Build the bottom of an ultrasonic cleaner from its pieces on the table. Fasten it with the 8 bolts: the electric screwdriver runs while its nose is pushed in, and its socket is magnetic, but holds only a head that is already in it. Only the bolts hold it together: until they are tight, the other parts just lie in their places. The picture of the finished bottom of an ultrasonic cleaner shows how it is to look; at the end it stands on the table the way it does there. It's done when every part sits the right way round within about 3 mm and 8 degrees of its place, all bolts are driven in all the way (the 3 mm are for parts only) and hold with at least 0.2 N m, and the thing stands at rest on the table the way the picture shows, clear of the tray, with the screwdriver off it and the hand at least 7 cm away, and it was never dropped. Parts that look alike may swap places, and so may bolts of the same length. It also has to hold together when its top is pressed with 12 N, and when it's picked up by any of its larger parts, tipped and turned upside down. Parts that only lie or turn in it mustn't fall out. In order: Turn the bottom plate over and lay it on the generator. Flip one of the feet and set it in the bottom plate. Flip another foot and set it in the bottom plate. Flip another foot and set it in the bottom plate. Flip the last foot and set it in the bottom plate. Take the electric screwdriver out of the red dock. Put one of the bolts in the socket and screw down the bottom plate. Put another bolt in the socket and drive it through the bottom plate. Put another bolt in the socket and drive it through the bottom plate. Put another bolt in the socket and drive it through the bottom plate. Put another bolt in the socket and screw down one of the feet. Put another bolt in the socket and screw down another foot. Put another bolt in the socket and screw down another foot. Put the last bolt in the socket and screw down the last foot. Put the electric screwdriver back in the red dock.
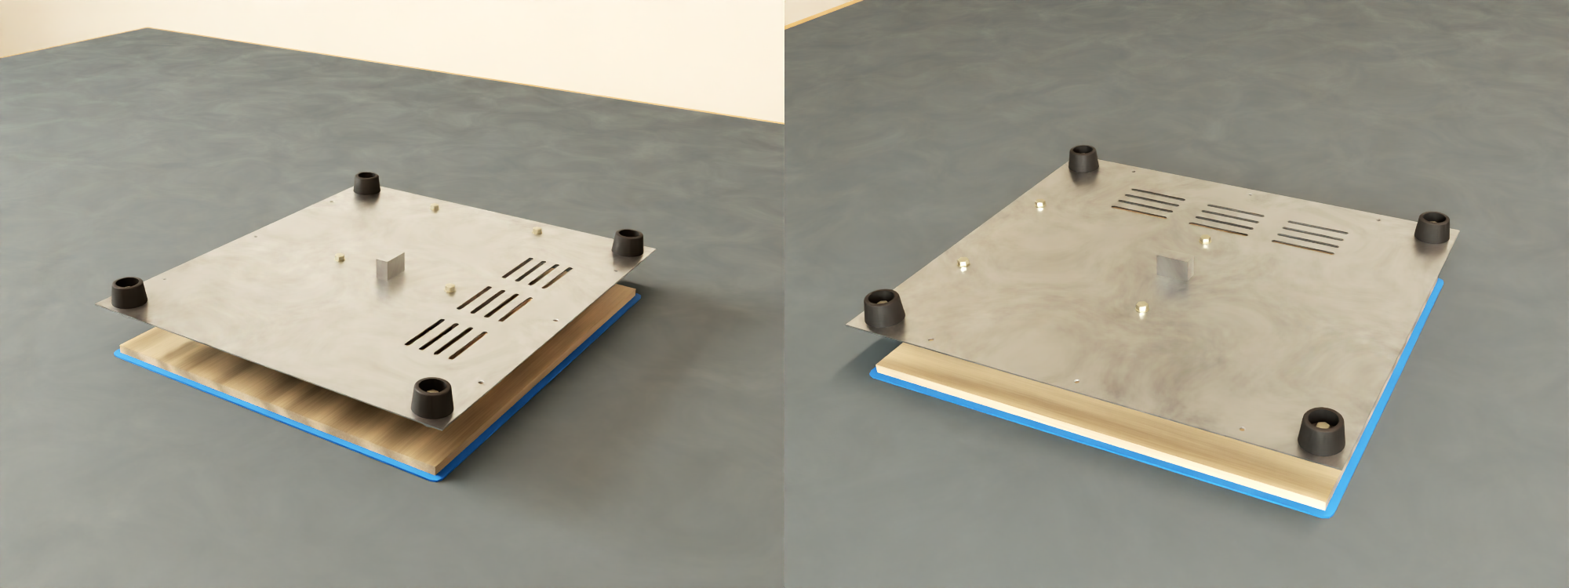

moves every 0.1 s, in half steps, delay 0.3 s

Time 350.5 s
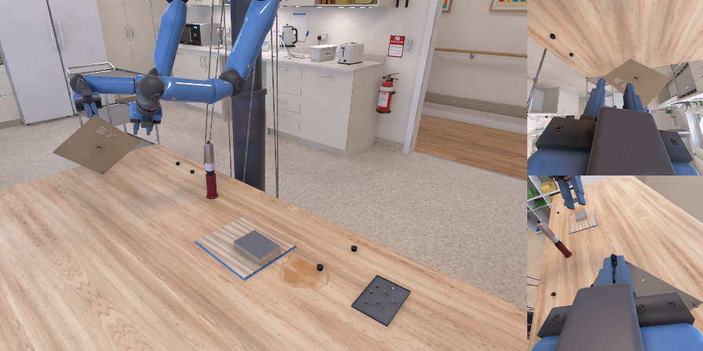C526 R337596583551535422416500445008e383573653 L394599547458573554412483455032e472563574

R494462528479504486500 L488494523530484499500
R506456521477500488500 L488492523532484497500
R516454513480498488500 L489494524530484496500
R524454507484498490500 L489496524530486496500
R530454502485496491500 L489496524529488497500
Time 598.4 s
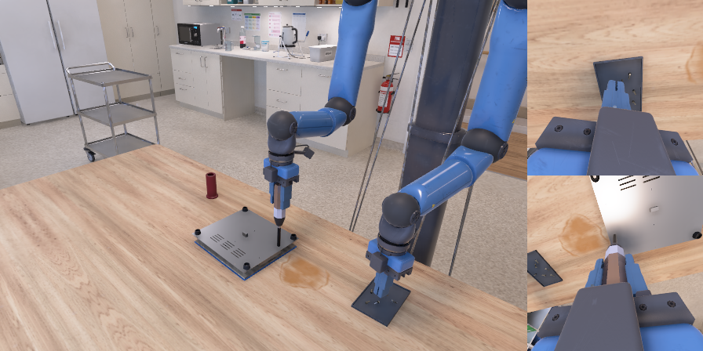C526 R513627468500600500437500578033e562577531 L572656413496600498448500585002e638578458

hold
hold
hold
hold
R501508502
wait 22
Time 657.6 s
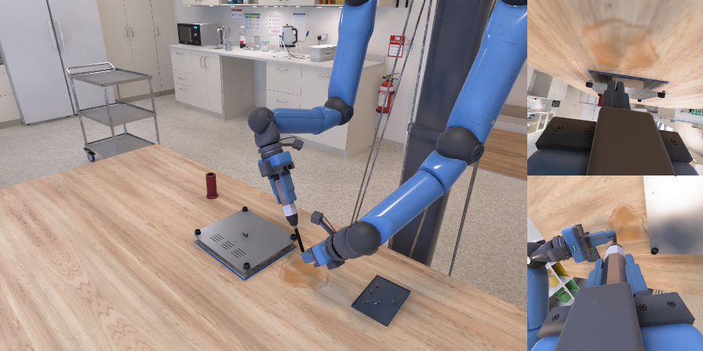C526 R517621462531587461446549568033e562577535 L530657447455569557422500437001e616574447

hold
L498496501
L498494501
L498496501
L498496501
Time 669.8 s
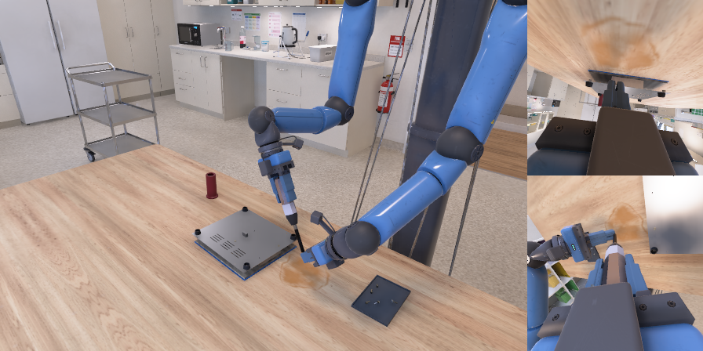C526 R517621463530587462446549568033e562577535 L530657447455569557422500438003e616574447

R498494501
hold
R500494503
R498490504
R498488504
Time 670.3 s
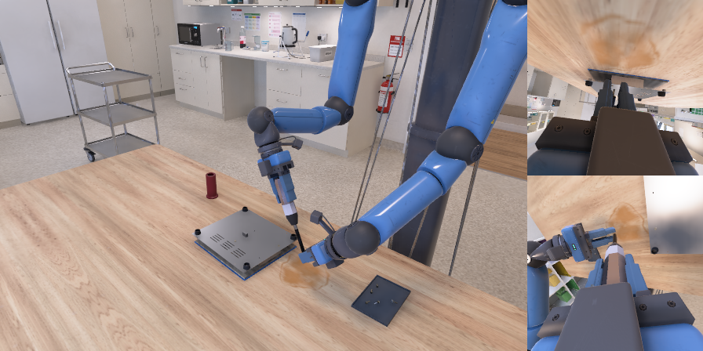C526 R517621463531587461446550568033e562577535 L529656448454568557422500438014e616574447

R494484505
R494482508
R494480508
R494480508
R493488504504500502500 L503496500498502501500
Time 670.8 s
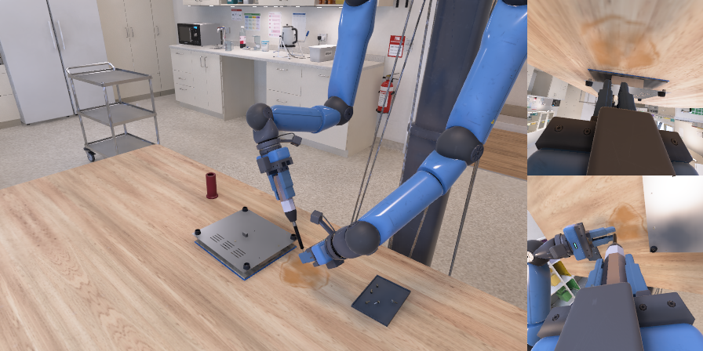C526 R516618465531587461446550568033e561577535 L529656447454568557422500438014e616574447

R490496498507500505500 L506492498494506502497
R485498491509500508500 L514490489487512506507
R479498486514500511500 L520490484479520509500
R472500479521500516500 L530492480470530511500
R468500474525498521500 L537496475462538513500
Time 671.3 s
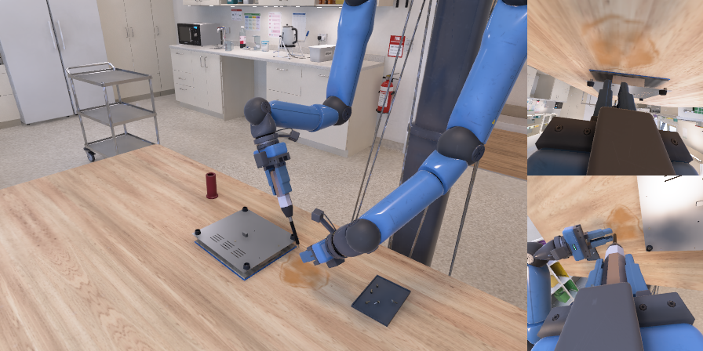C526 R513616465528590465444544570033e559577533 L531655446456570555419495442014e619575448

R463500474525500521500 L542500469457546514500
R461498475525500521500 L545502466457552514500
R467498478524500519500 L547504466456554513500
R474500480518500516500 L547504466456556510500
R480506485513500513500 L546502468459556507500
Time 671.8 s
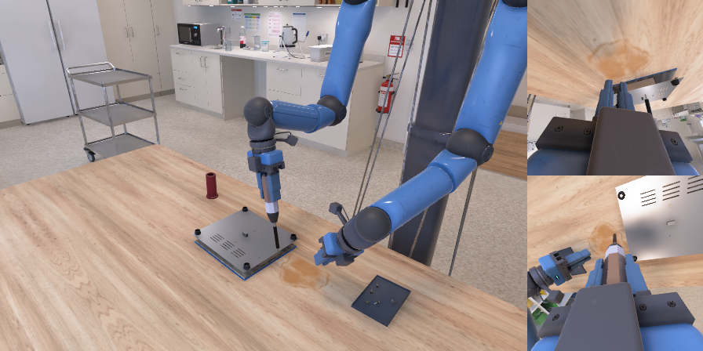C526 R505617459512598485439519577033e553574525 L540654440464582545407472477011e625576451

R485510491509500508500 L546502470463556505500
R495510497 L546502470464558504500
R497508500501500502500 L547504469464560501500
R498506501 L545504466466562497500
R498502501 L546504468467562494500
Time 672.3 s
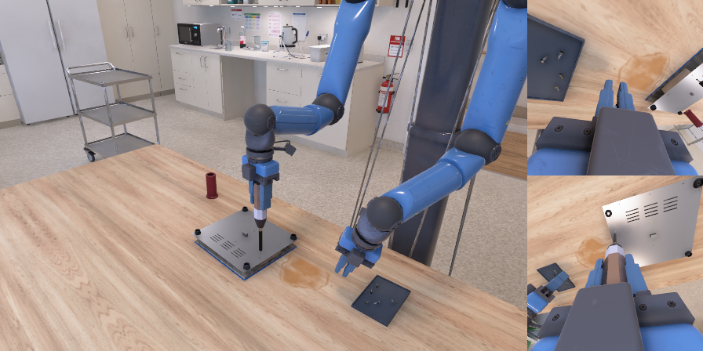C526 R499619454500600500437500578033e549571516 L554655430478594525417468546011e633578456

R498500501 L543504467471560493500
L540504470475556492500
L534510475480546491500
L526518481484534493500
L517520489492520496500
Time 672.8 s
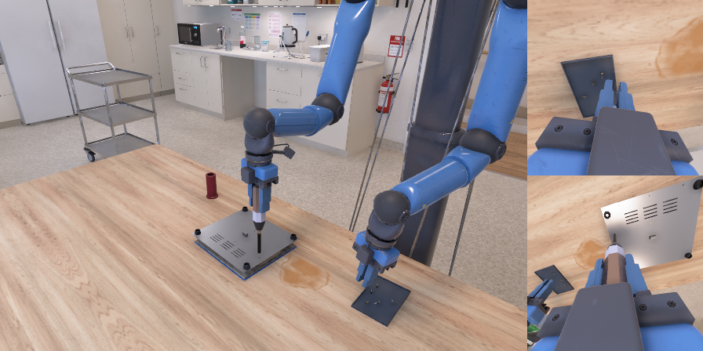C526 R498621454500600500437500578033e549571516 L566656421491599506457491590011e638578458

L509518495496508498500
L502514499
L501510502
L500504500500500500500
hold
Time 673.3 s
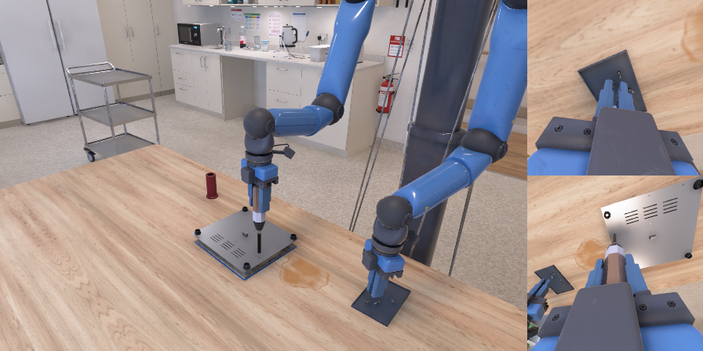C526 R498621454500600500437500578033e549571516 L570661418495600499473500596011e638578458

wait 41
L501500502
R502498499 L510508502500492500500
R502500499 L518516503500480500500
R503502500 L519522505500480500500
R501504502 L512526505500488500500
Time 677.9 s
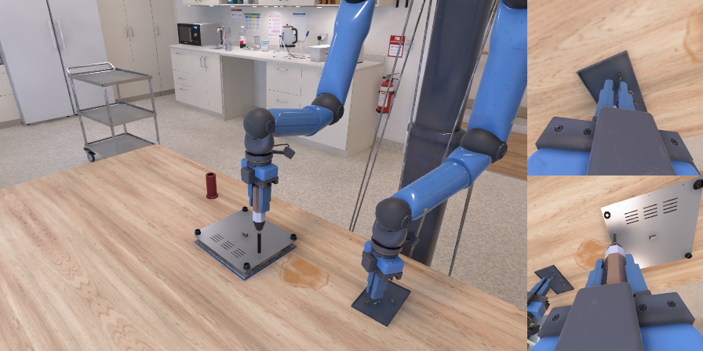C526 R498621454500600500437500578033e549571516 L570662418495600499472500596011e638578459

R500504500 L505522503500494500500
R498504501 L500516500
R498502501 L500510500
R500502503 L500506500
R500502500 L501504502
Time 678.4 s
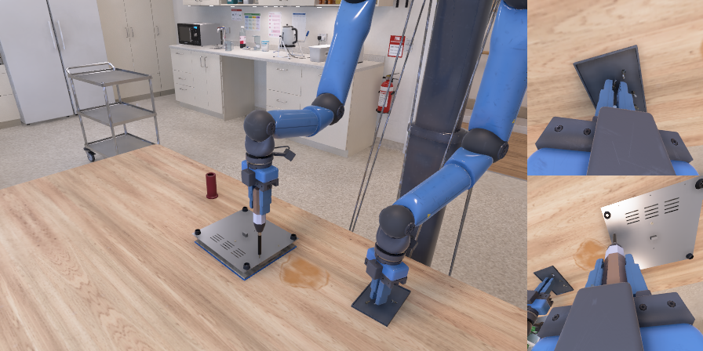C526 R498623454500600500437500578033e549571516 L573668419496600498460500592011e638578459

R500502500 L501502502
hold
hold
L500500500500500500496
hold
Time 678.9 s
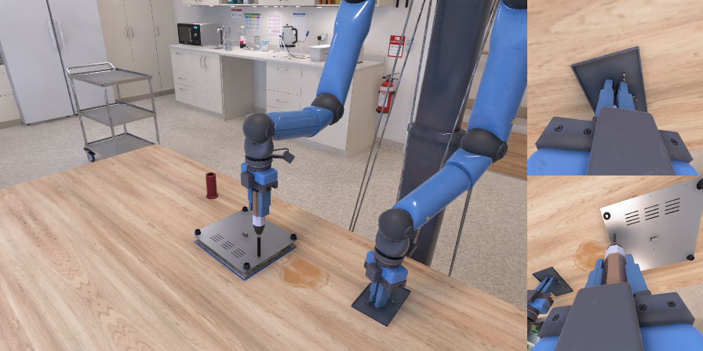C526 R498624454500600500437500578033e549571516 L573670419496600498460500592011e638578458

hold
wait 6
L503496500
L507494499
L513496497
L516500497
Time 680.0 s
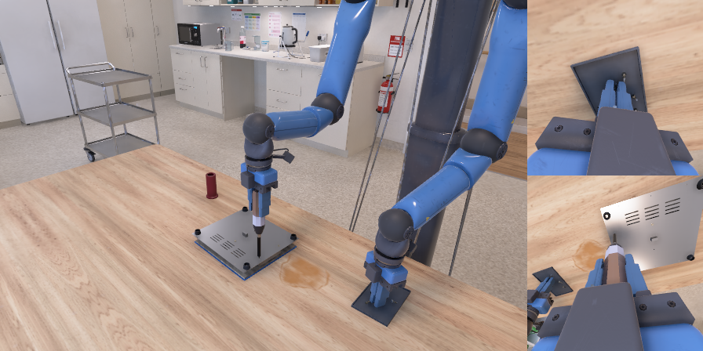C526 R498624455500600500437500578033e549571516 L573670419496600498460500592006e638578459

L516500497
L515500496
L507502496
L502502499500500500504
hold
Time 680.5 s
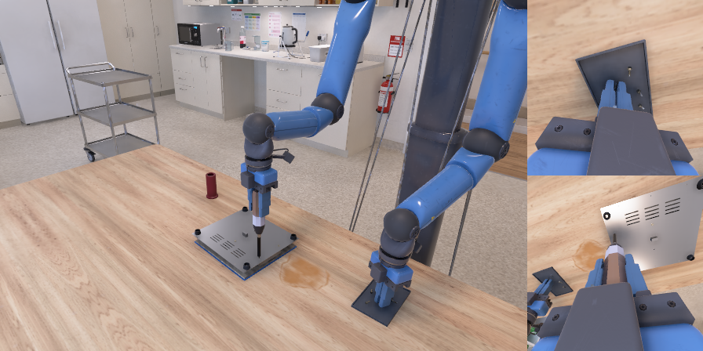C526 R498624454500600500437500578033e549571516 L576669418496600498460500592006e640578460

hold
hold
L499500498
L492498496
L485496494
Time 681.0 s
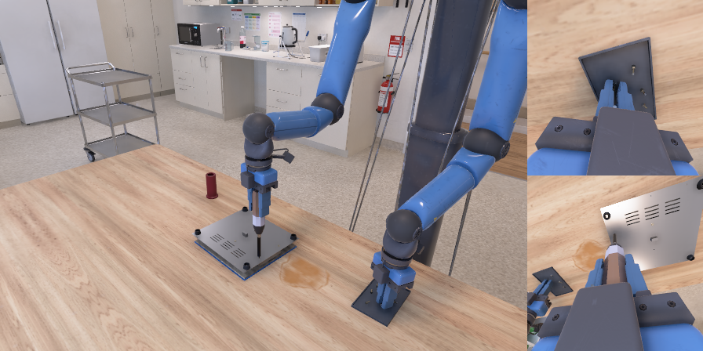C526 R498624454500600500437500578033e549571516 L577670418496600499461500592010e640578460

L484496493
L488500495
L494504499
L500504500
hold
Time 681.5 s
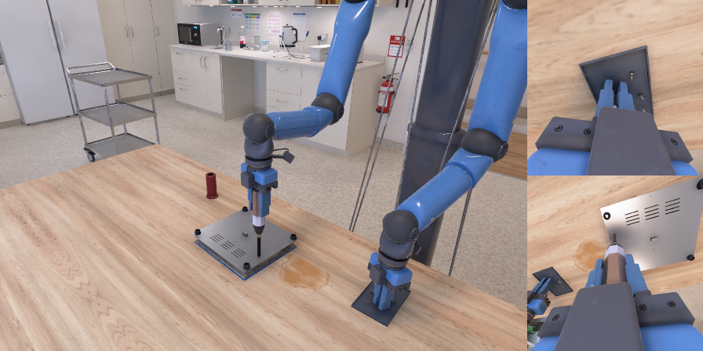C526 R498624454500600500437500578033e549571516 L574669416496600499460500592010e638578458

hold
hold
hold
hold
hold
R502498499 L501500502500500500490
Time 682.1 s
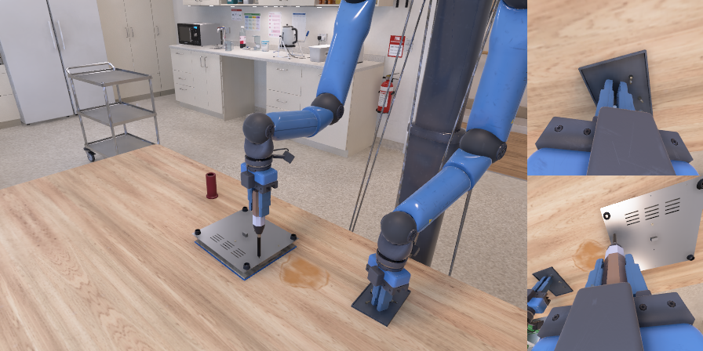C526 R498624455500600500437500578033e549571516 L574670416496600499460500592010e637578458

R502502499
R501504502
R501506502
R501510502 L500500500
R501510502
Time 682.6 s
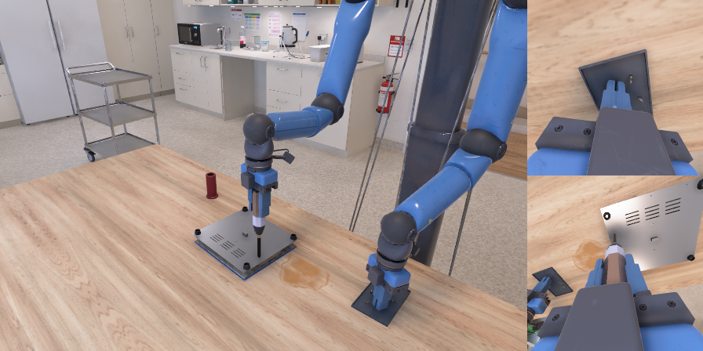C526 R498624454500600500437500578033e549571516 L574670416496600498460500592002e637578458

R500510500
hold
R502506499
R503506500
R504506502 L499498498
